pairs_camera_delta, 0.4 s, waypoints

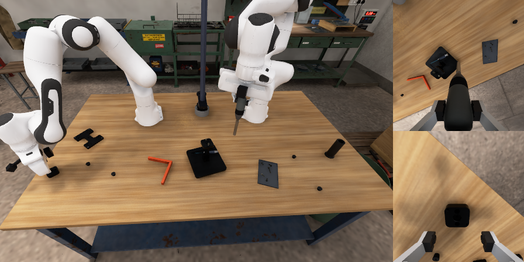R -713 162 838, -2 72 69, -66 -53 53, 65. L 179 -118 697, -1 72 70, 89 32 -32, 36. Camera 770, 1 -72 -69

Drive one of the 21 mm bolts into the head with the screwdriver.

R: position x=+0 y=+0 z=+0 rotation rx=+0.0 ry=+0.0 rz=+0.0 | L: position x=-93 y=+6 z=-2 rotation rx=-0.2 ry=-0.1 rz=+0.4 grip=-35
